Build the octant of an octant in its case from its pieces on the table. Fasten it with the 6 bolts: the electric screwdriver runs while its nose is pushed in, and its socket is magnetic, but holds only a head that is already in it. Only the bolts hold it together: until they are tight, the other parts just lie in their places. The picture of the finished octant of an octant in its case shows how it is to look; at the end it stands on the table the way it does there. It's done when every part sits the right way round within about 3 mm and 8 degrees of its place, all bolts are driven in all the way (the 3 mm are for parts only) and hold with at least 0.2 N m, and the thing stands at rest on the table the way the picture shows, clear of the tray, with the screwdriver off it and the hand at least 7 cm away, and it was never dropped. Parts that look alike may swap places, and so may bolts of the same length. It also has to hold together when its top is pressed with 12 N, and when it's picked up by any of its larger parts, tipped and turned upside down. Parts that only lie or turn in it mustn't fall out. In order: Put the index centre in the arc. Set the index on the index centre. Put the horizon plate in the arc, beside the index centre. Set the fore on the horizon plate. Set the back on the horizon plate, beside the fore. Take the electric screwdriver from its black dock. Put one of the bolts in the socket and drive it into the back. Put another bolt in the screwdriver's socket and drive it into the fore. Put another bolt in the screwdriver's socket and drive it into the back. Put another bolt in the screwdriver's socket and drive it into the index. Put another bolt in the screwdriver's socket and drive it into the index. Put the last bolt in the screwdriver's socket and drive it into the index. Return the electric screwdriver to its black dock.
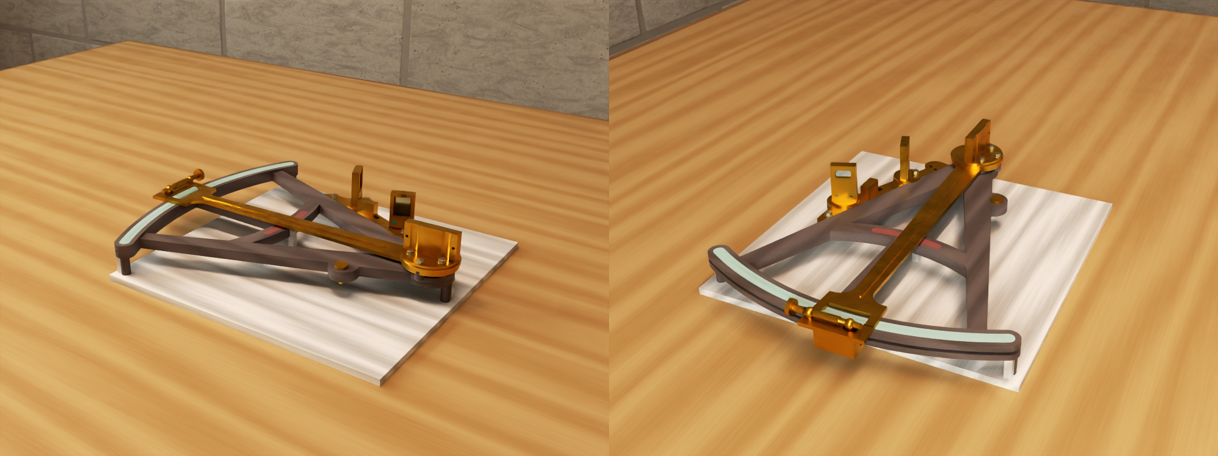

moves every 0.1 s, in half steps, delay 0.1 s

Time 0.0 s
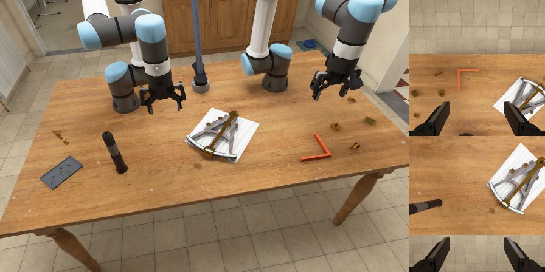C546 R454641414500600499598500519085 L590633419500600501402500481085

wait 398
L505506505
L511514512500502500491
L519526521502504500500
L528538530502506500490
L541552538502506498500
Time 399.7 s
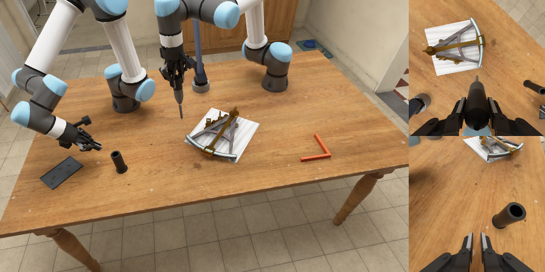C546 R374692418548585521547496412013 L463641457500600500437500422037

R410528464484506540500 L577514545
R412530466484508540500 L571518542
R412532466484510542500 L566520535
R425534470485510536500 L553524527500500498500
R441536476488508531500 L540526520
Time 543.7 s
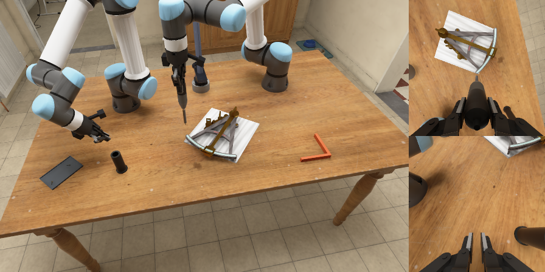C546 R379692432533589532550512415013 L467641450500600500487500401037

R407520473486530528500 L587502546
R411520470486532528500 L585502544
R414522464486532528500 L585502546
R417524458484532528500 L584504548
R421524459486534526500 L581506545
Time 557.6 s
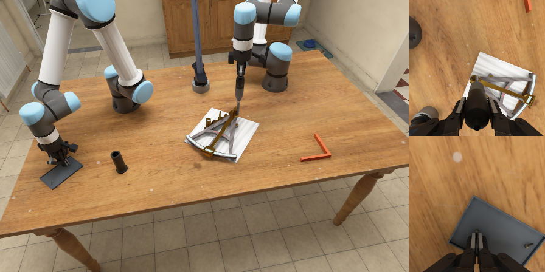C546 R336712413497600500491500400002 L525658482501600500488500401037

L500506500
hold
L500506500
hold
L500506500
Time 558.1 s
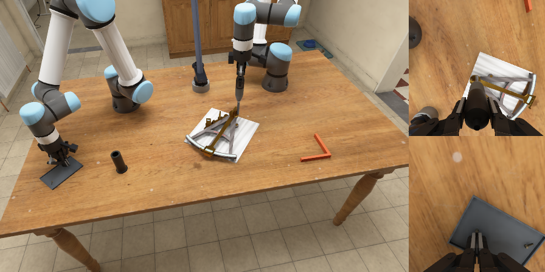C546 R336712413497600500491500400002 L525658482501600500488501401037

hold
hold
L500506500
hold
L500506500
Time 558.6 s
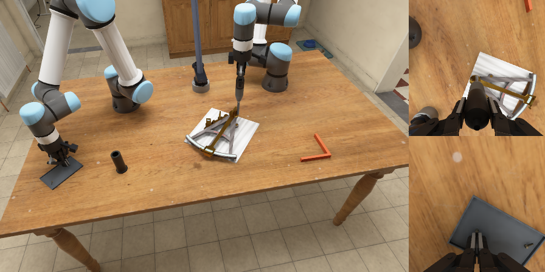C546 R336712413497600500491500400002 L525659482501600500488501401037

hold
L500506502
hold
L500506500
hold
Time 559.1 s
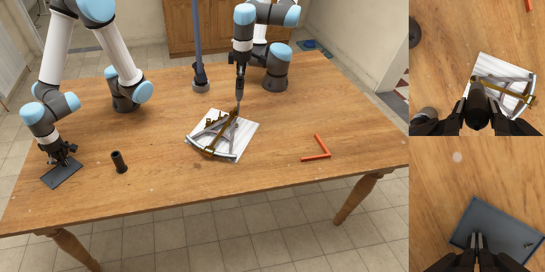C546 R336712413497600500491500400002 L525659482501600500488500401037

hold
hold
hold
L500506500
hold
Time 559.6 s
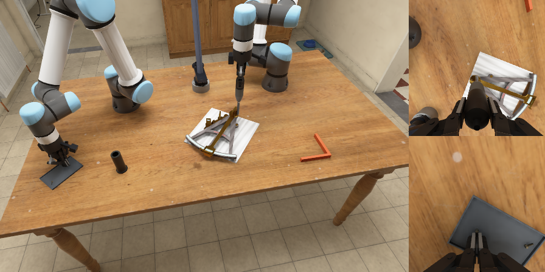C546 R336712413497600500491500400002 L525659482501600500488501401037

hold
L500506500
hold
hold
L500506502
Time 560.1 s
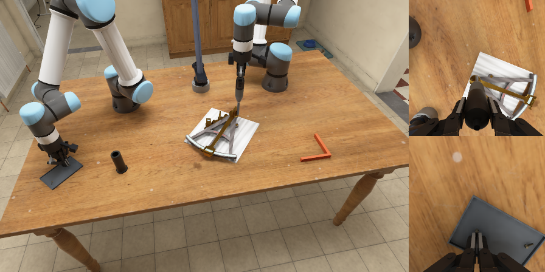C546 R336712413497600500491500400002 L525659482501600500488501401037

hold
hold
L500506500
hold
hold
hold
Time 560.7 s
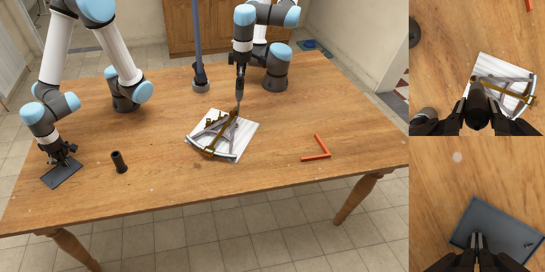C546 R336712413497600500491500400002 L525659482501600500488500401037

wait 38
R500496500 L500500500
R500490500 L500492500
R506480501500498498500 L500486500
R516470502503494494500 L500478500
R531458506506488489500 L498464500
R547452508507482481500 L496458497
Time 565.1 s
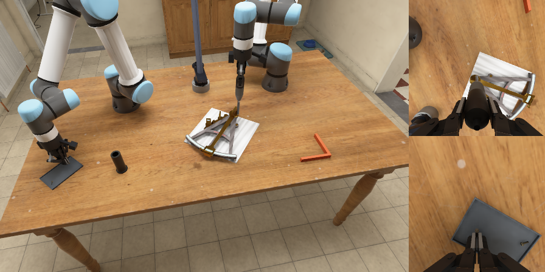C546 R337708414499600500493500400002 L525657482501600500488500401037

R563452509509476475500 L487460490
R577454511512472469500 L474466480
R589454512514470468500 L461470473
R593458515515470466500 L450474465
R597464517515470466500 L443478458
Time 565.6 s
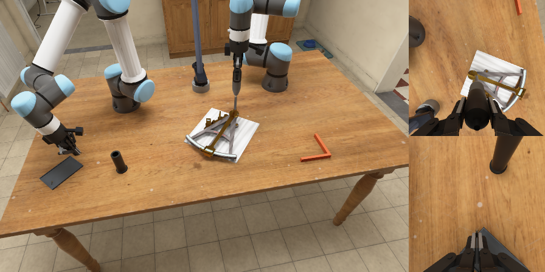C546 R356695416519597511517508402002 L519647478501600500488500401037

R599468517515472464500 L440482453
R601470518515474464500 L436484451
R599474517515476466500 L434486449
R600480520515478466500 L432484450
R600484520517478466500 L434484453
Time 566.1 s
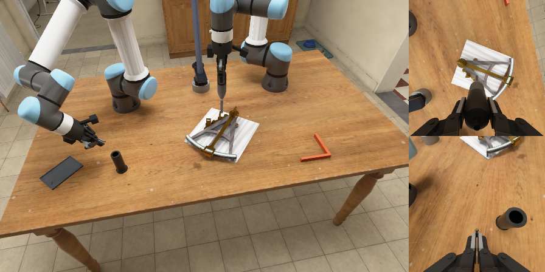C546 R383687421541585531545511411002 L502642465502600500488500401037

R602486520517480466500 L434482455
R604488520516482468500 L432482452
R601492518516484468500 L432482452
R601496516518486468500 L434484453500500502500
R601500516518488470500 L436484451
